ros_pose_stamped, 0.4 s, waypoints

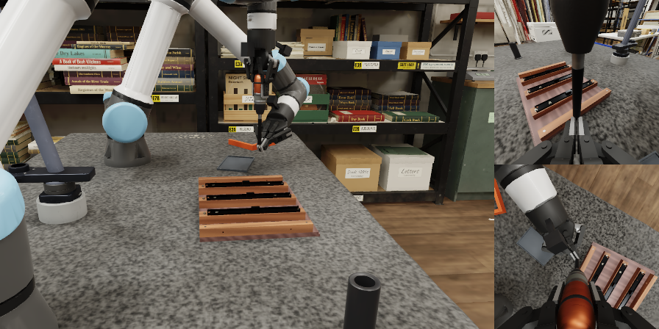R 471 212 264, 0 -1 -100, 46 -89 1, 34. L 486 230 105, -50 -72 -48, -82 57 0, 2. Camera 337 -841 379, 9 95 -30, 100 -9 1
right_pose: {position: {x: 0.4708, y: 0.2119, z: 0.2644}, orientation: {x: 0.971, y: 0.238, z: 0.000, w: 0.004}}
right_gripper: {position: 0.0343}
left_pose: {position: {x: 0.4860, y: 0.2299, z: 0.1045}, orientation: {x: 0.399, y: -0.761, z: 0.237, w: 0.452}}
left_gripper: {position: 0.0020}

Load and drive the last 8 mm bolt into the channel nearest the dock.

right_pose: {position: {x: 0.4700, y: 0.2113, z: 0.2643}, orientation: {x: 0.928, y: 0.372, z: 0.000, w: 0.004}}
right_gripper: {position: 0.0004}
left_pose: {position: {x: 0.4862, y: 0.2303, z: 0.1049}, orientation: {x: 0.399, y: -0.761, z: 0.238, w: 0.453}}
left_gripper: {position: 0.0000}
